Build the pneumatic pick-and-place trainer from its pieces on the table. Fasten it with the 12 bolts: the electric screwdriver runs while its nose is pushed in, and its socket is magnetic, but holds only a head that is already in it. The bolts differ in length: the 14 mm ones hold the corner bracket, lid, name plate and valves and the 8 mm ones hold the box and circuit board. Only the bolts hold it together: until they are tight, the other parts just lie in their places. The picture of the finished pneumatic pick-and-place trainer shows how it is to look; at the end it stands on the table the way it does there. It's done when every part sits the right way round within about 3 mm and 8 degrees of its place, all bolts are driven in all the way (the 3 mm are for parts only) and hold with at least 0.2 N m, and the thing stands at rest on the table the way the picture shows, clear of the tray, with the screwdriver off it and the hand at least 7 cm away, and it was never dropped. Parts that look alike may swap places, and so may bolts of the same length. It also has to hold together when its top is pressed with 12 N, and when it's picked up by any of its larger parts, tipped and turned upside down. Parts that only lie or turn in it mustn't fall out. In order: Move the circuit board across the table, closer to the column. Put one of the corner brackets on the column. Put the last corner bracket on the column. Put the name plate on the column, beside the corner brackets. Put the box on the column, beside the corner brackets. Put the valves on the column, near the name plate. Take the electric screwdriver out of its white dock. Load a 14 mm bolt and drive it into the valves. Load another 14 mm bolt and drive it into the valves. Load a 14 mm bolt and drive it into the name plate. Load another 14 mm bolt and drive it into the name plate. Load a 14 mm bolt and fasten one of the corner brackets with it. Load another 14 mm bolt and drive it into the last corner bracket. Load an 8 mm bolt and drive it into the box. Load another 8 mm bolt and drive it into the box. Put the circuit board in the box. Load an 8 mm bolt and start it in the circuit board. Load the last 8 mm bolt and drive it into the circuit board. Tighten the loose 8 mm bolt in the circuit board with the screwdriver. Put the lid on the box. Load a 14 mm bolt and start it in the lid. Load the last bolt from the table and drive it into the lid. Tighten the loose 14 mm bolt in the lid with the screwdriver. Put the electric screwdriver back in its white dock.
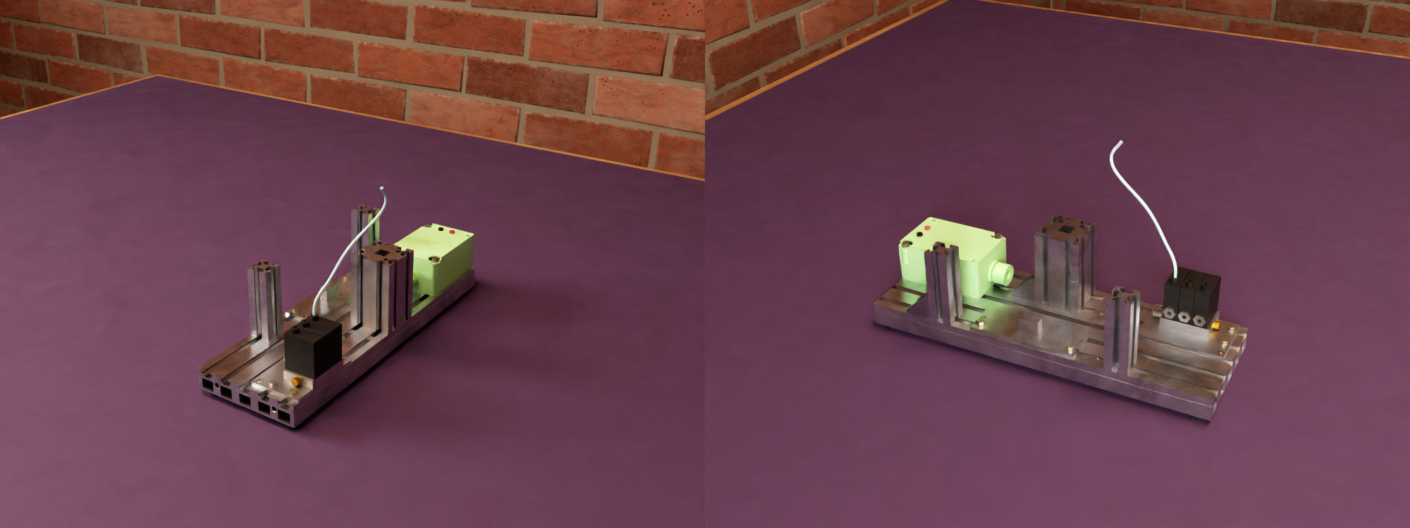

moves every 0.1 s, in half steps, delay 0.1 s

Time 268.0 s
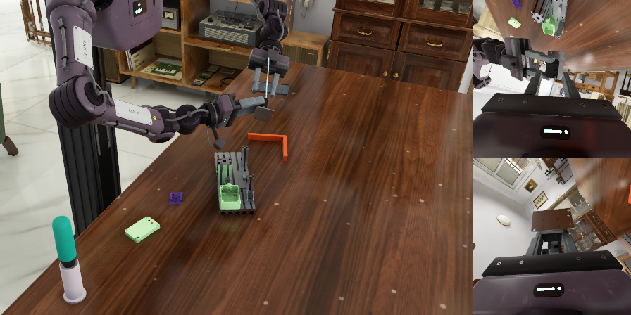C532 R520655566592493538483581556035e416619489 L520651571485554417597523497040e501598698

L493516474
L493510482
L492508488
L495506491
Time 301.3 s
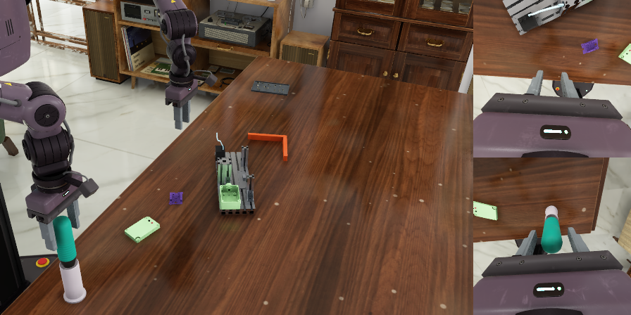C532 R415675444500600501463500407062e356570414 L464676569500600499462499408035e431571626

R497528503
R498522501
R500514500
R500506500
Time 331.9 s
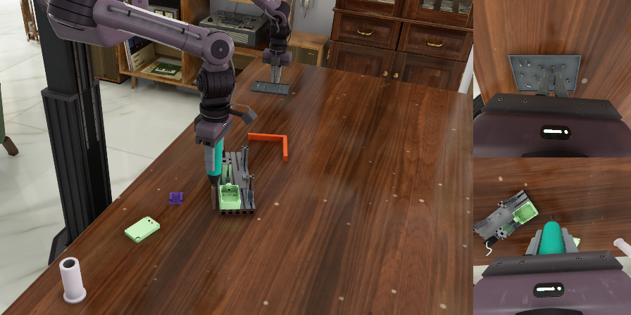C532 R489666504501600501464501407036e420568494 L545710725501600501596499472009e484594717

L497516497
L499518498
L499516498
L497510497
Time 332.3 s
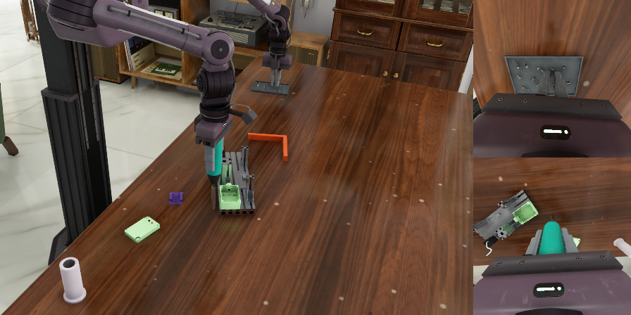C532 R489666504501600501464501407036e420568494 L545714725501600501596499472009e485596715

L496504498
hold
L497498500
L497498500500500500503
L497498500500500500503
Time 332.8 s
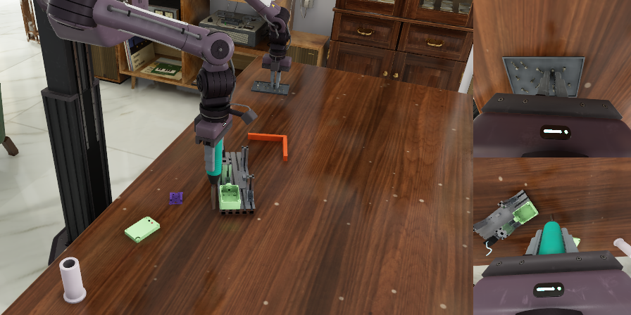C532 R489666504501600501464501407036e420568494 L545715725501600501596499472009e485597714

L497496500500500500503
L497496500500500500495
hold
hold
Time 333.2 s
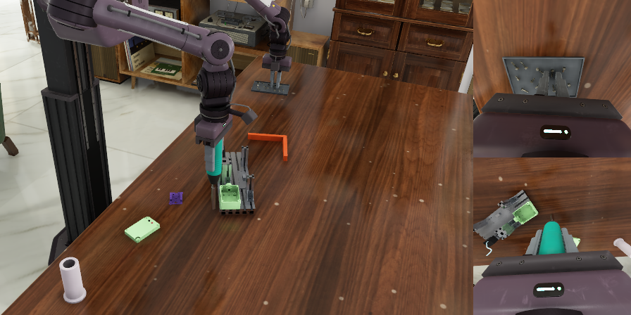C532 R489666504501600501464501407036e420568494 L545715725501600501596499472012e486597714

hold
L497498497
hold
hold
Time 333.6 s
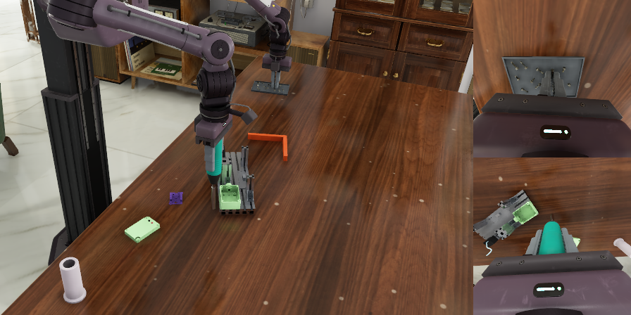C532 R489666504501600501464501407036e420568494 L545715725501600501596499472004e486597714

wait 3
L498496504
L498496507
hold
L497498500
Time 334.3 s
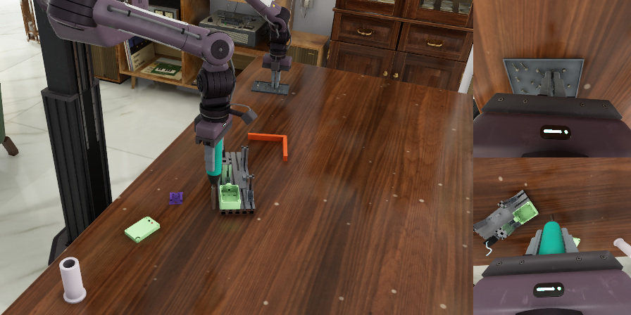C532 R489666504501600501464501407036e420568494 L545715726501600501596499472004e486597714

L497500500
L497502500
hold
L499500498500500500495
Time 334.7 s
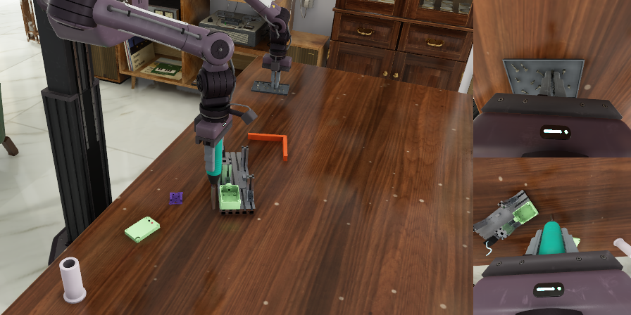C532 R488666504501600501464501407036e420568494 L545715726501600501596499472004e486598713

hold
hold
hold
hold
hold
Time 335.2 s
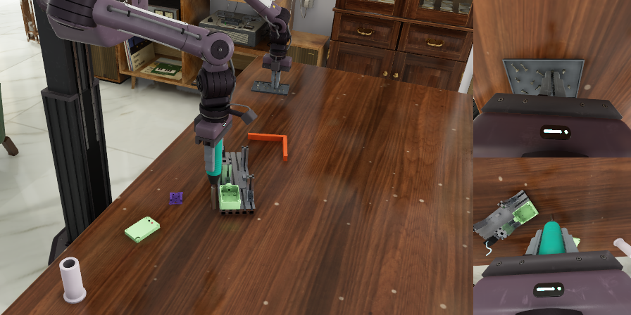C532 R488666503501600501464501407036e420568494 L545715726501600501596499472004e486598713

hold
hold
hold
hold
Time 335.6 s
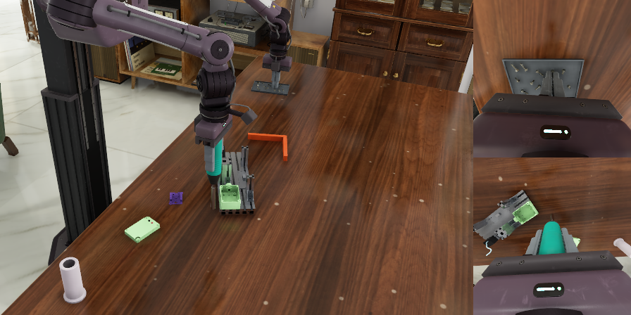C532 R488666503501600501464501407036e420568494 L545715726501600501596499472002e486598713

hold
hold
hold
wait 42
R497486500 L497490500
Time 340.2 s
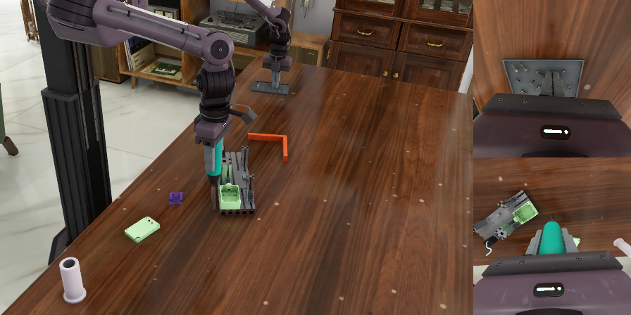C532 R488666503501600501464501407036e420568494 L545715726501600501596499472002e486598713

R497472503 L496478498
R498450513 L491468484494510500500
R497432527 L482468463487524498500
R500418543500502500500 L474472438479540497500
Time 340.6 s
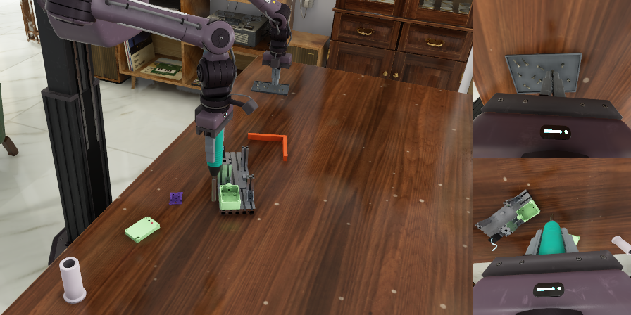C532 R489659505501600500464501407036e419566494 L544711723501600498594498466002e485595716

R503414556e514450522 L468478420472552495500
R507420563e520438530 L466482408469558492500
R506426569500502500500e521440534 L463484405468562488500
R505442580e526450536 L461482405467560483500
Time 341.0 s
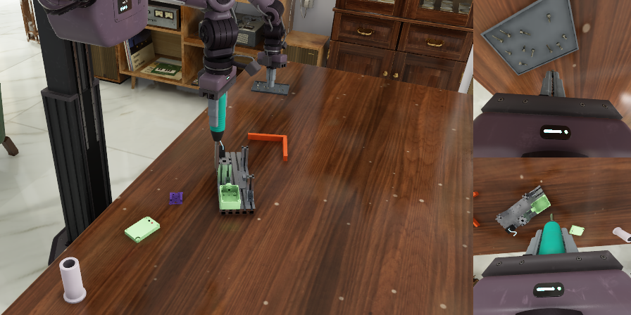C532 R490641518501600500463501407036e420555498 L538706705501597477573483433002e479590723

R504462591500502500500e534456542 L459478406467558480500
R507476597500502500500 L459478406468558478500
R508488598501502502500 L459484409467556473500
R511494602503504500500e551492544 L460484408467554471500
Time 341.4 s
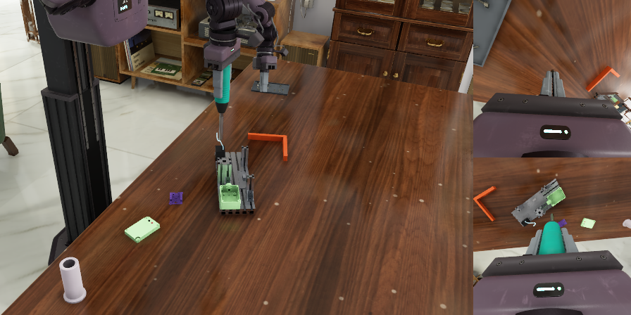C532 R492634539501600500461500408036e426546506 L529702684500589454532456416002e474588727

R509498603e547478555 L462480406469552466500
R508498604 L463480408467548462500
R505498604500502500500e549492561 L464480409466546461500
R505504601500504500500 L464478409466544458500
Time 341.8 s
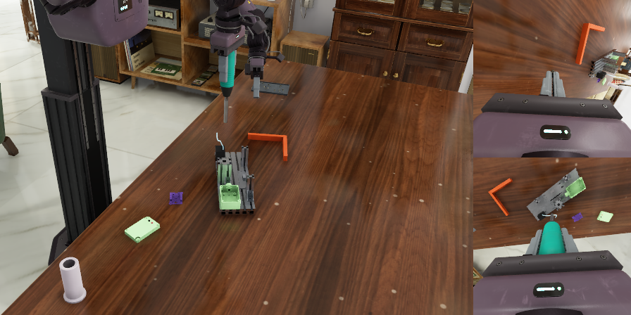C532 R495634562501600501459501409036e436543517 L521699664500574433485434426002e471588729

R508510601 L464478409468542454500
R508520598502502499500 L466480411470540452500e518514484
R508530593 L464478409468536451500
R508534580500502500500 L463476408467532449500
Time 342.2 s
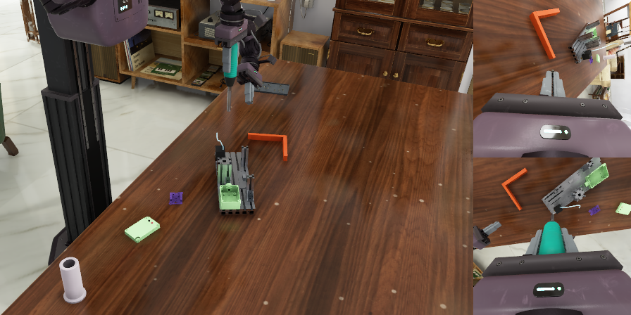C532 R497638585501600501457501410036e447544531 L514694643499556417441433455002e473591727

R505532567 L462478409467530446500
R502522548 L463478411467526444500
R499512527502500499500 L465478414467522444500e530540461
R499504511 L466478411468518441500
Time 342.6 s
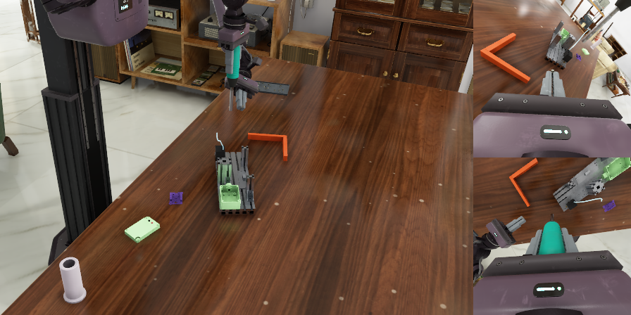C532 R499645598500600500457500410036e455549542 L507690624498534406411457486002e477597722

L466478411468516441500
R496496498 L469480418473510450500
L476482429480506464500
L484486448490504479500
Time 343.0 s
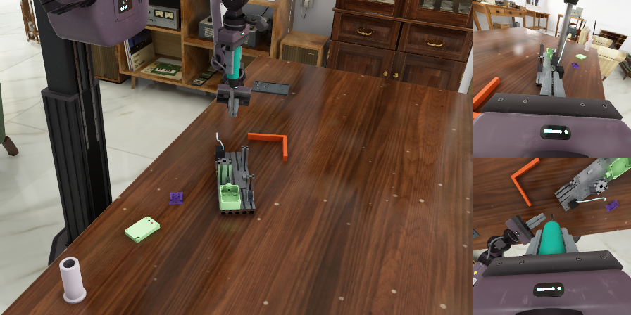C532 R499645599501600501456501410036e455550543 L500685605498514401400495501002e482608713

L493490467
L497494484499500498500
L498496494
hold
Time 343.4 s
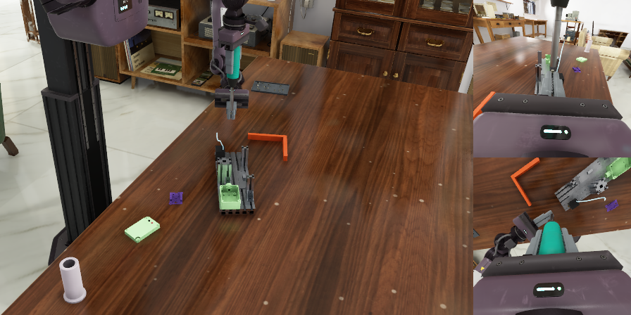C532 R499645599501600501457501410036e455550544 L499684599498510401400501502002e484611708

hold
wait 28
L497494500
L497490500
L497490500
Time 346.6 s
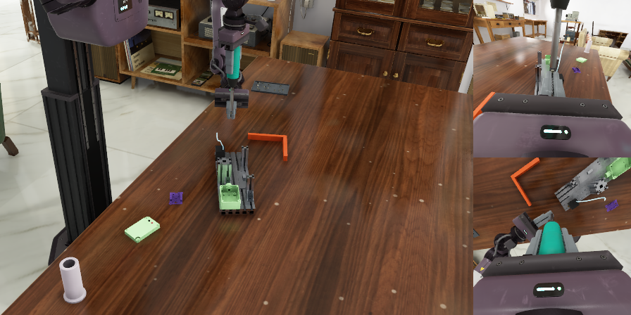C532 R499645599501600501457501410036e455550543 L499683599498510401400501502002e484611709

L499490498
L499492498
L497494500
hold
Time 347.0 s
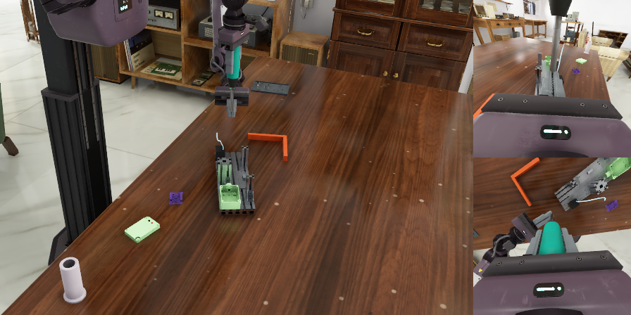C532 R499645599501600501457501410036e455550543 L499682599498510401400501502002e484609709

L496498498
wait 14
L497496500
hold
L496496498
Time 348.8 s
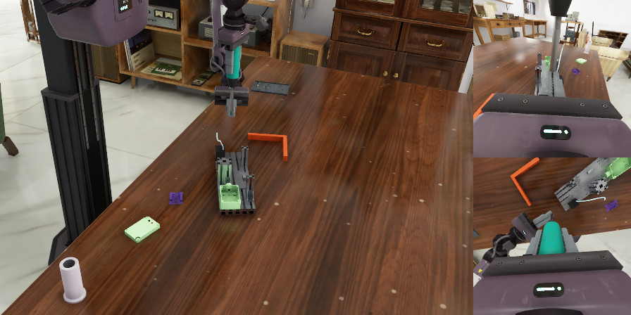C532 R499645599500600501457501410036e455550544 L499681599498511401400501502002e484609710

L496496498
hold
R497498500500500497500
hold
R499498498
hold
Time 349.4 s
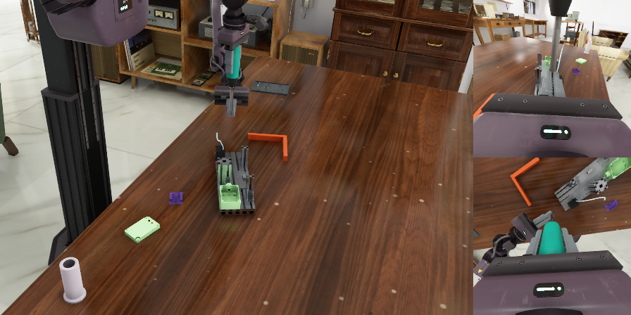C532 R499645599500600501456501410036e455550544 L499681599498511401400501502002e484609710

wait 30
R499500498 L497496500
hold
L497494500
hold
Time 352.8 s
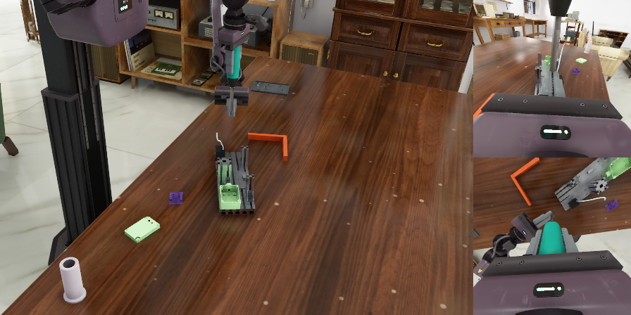C532 R499645599500600501457501410036e455550543 L499681599498511401400501502002e484609710

L496494501
L494494500
L493496498
L495496497
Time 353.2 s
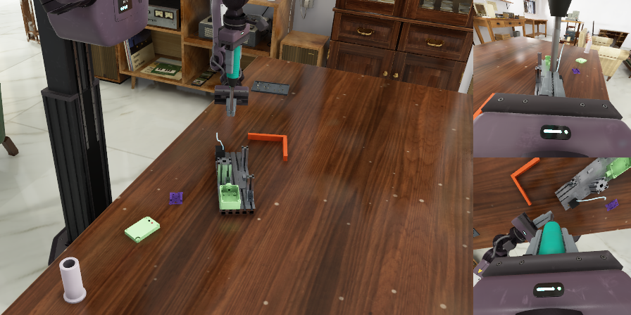C532 R499645599500600501457501410036e455550543 L499681599498511401400501502002e484609710

L496496495
L499494496
L500494497
L500494500
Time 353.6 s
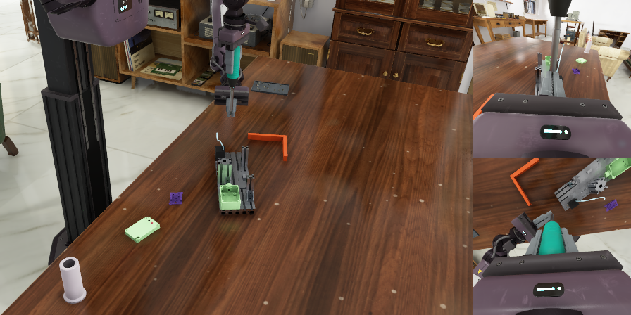C532 R499645599500600501456501410036e455550544 L499681598498511401400501502002e484609710

L497494503
hold
L493494501
L492494499
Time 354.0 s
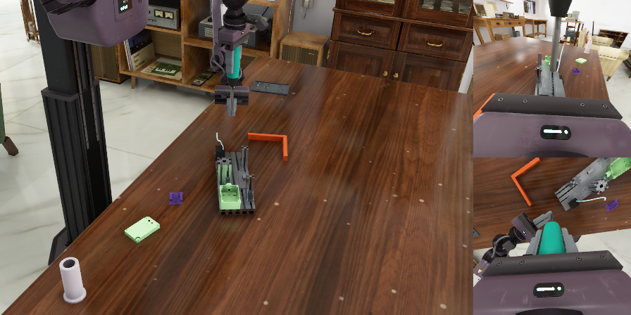C532 R499645599500600501457501410036e455550543 L499681599498511401400501502002e484609710

L492496497
R499502498 L493496495
L495494494
L498494494
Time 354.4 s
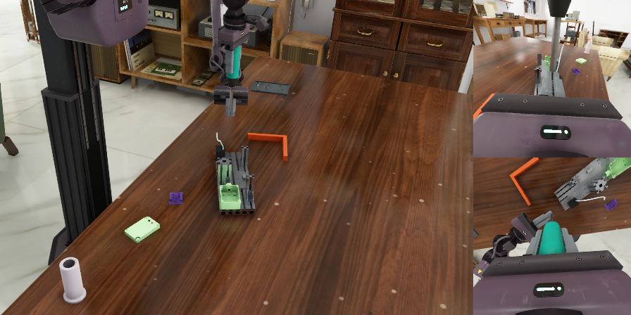C532 R499645599500600501456500410036e456550544 L499681598498511401400501502002e484609710

L500494497
R498500501502494496500
R497502500502478496500e497492505 L497494500
R497502500500462497500 L493496501
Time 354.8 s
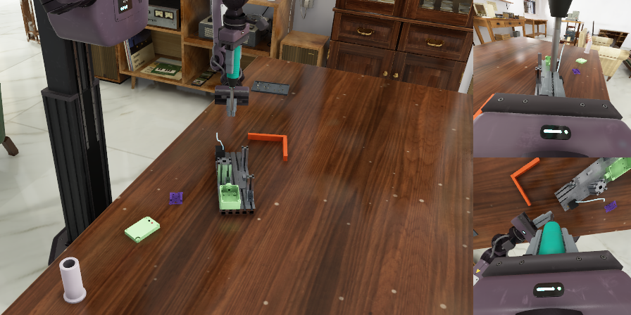C532 R499645599500600500458500409036e455550544 L499681598498511401400501502002e484609710

R497500500500458497500
R499500498500458497500
R499502496502456496500
R499502496502456496500
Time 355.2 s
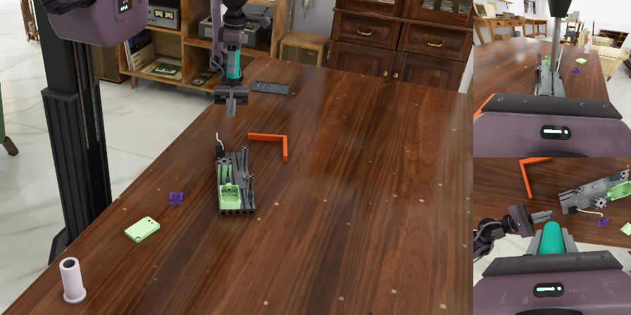C532 R499645599500600501490501400036e454547545 L499681599498511401400501502001e484609710

R499500496500458497500 L496494498
R499500498499458496500
R499500498499456496500
R499502498500456497500
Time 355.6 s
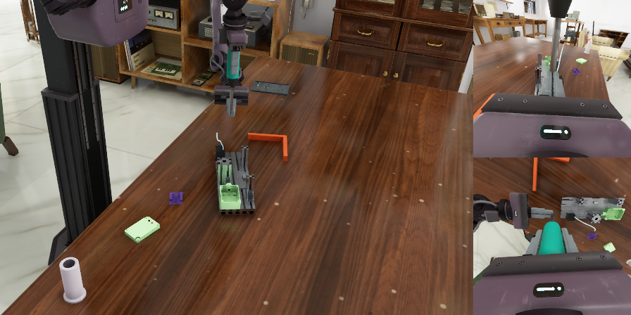C532 R499645599499600501522502403036e453545546 L499681598498511401400501502001e484609710

R497502497500458497500
R497500497499456496500
R497500497500456497500e496486517
R499502498500468497500
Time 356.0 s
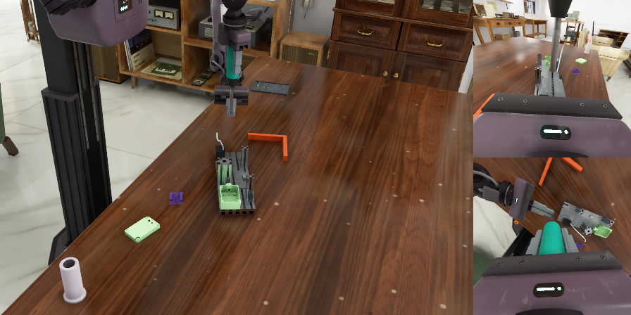C532 R499645599499600502553502415036e452543547 L499681598498511401400501502002e484609710

R499502498499494496500
R499500498500512497500
R499500498500512497500 L497494500
hold
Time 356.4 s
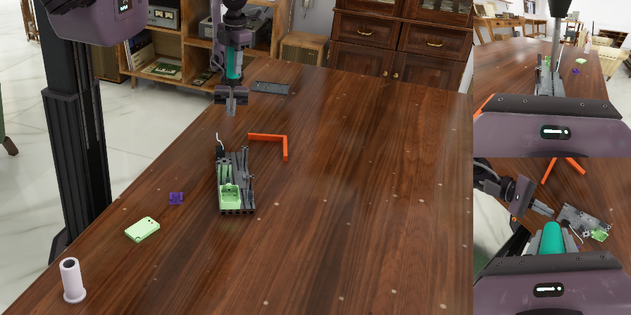C532 R499645599499600502556502417036e452541548 L499681599498511401400501502002e484609710

hold
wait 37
L496494498
hold
hold
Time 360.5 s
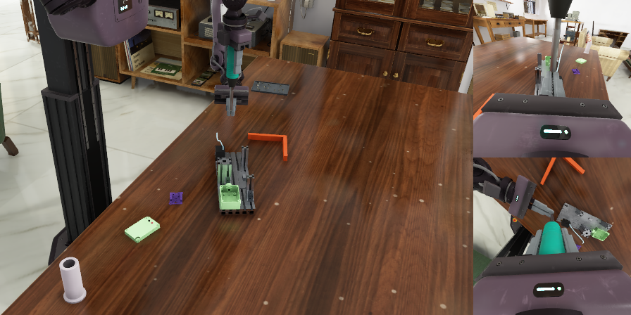C532 R499645599499600502555502416036e452541547 L499681599498511401400501502002e484609710

L497494500500500500514
L497494500500500500511
hold
hold
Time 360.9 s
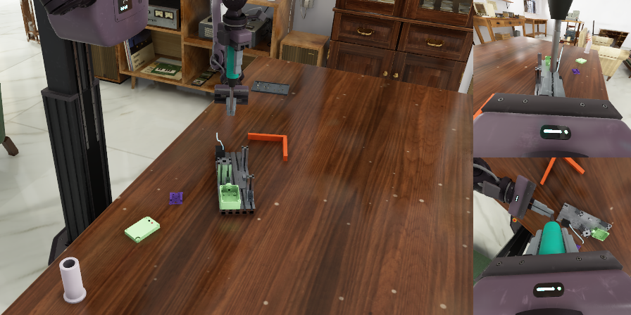C532 R499645599499600502555502416036e452541548 L499680599498512401400501502001e484608710

hold
hold
L498500504
L499506514
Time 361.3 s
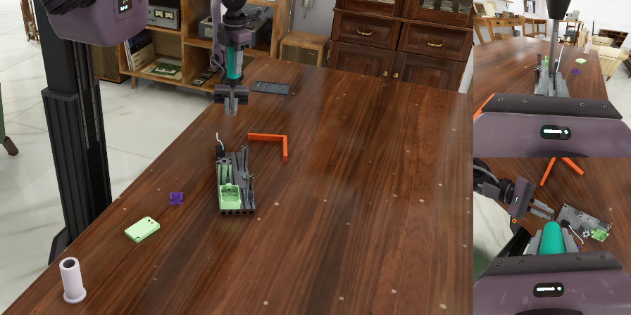C532 R499645599500600502555501416036e452541547 L499681599498512401400501502012e484608710

R495504494498504501500 L502510533502498506497
R494506487498510501500 L504510554507496518500
R490512477500522500500 L508510567513494534500e486470530
R486524462500538500500 L514514572520490551500
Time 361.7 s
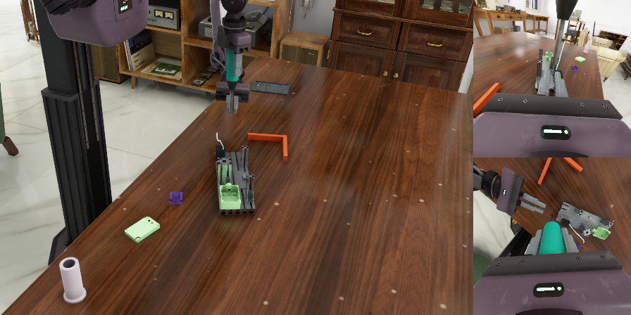C532 R499647597500600501550501413036e452542547 L500682608499515401400491500009e482607714

R482534452500548500500 L521514571525488563500
R481540450500550500500 L525514569526484564500
R483544459500540500500 L523512567526480562500
R488548474500526500500 L523514570526476562500
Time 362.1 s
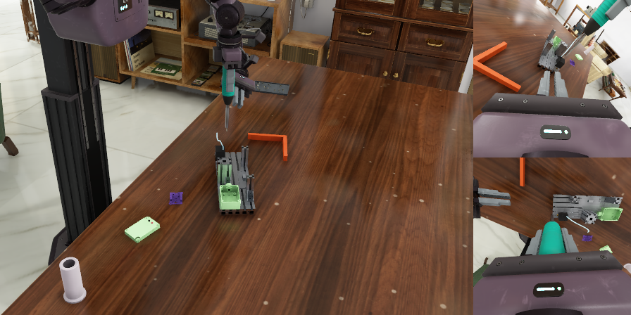C532 R496656587500600501517501401036e452548538 L505686624499532405416448484009e477598722

R492548488499514498500 L523514573527474559500
R497548497 L523514573527470559500
R497542500 L523512573527468559500
R496528498 L523512573527466556500
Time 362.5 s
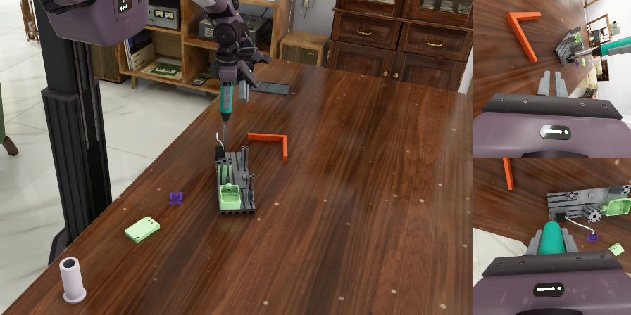C532 R495668585501600501508501400036e455555535 L510689640499550413454423456009e472591728

R496512498 L521512571527462553500
R496502498 L520512570527460550500
L523512570526458549500
L526512570526454546500
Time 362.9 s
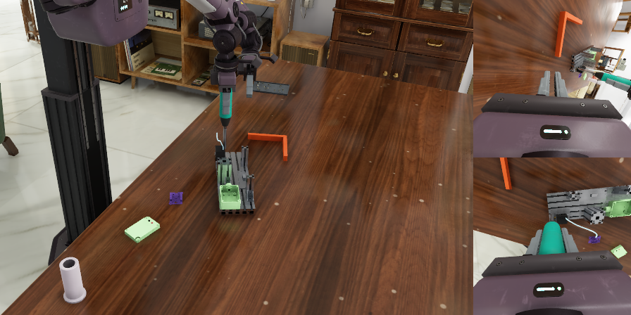C532 R495671585501600501508501400036e456558536 L516692656499566425502425434009e468588731

L523512570528452545500
L520510570526450543500
L521510571527448540500
L523512573527446538500
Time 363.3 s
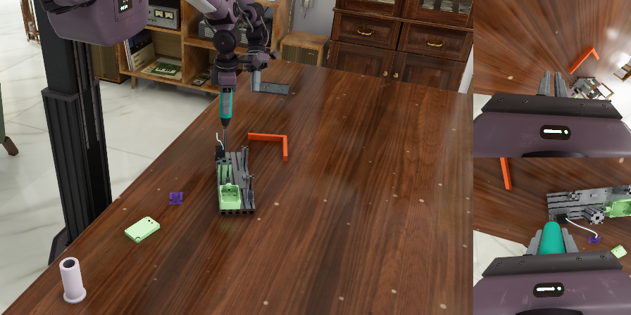C532 R495671585501600501508501400036e456558536 L522695672500580439552448432009e467587732

L524512571527444535500
L524510571525444532500
L526510573525442529500
L524510574526440528500e524500485
